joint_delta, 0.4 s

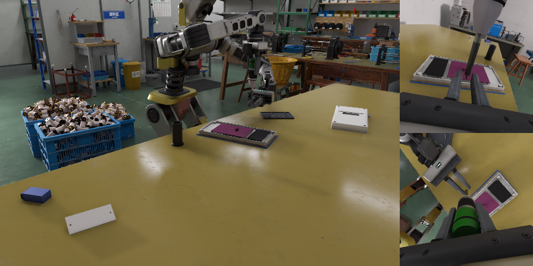R joints 104 31 -84 100 -76 101 11, 418 -99 248, 1 0 -100, 87 -50 1, 37. L joints 57 31 -84 92 -31 27 -93, 419 -90 97, -1 -99 -17, -100 1 -1, 18. Torso joints 343. Base. Camera 955 -1370 490, -50 79 -36, 85 53 0

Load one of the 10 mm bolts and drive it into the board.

R502500502499501502500490 L497504502501501503498500
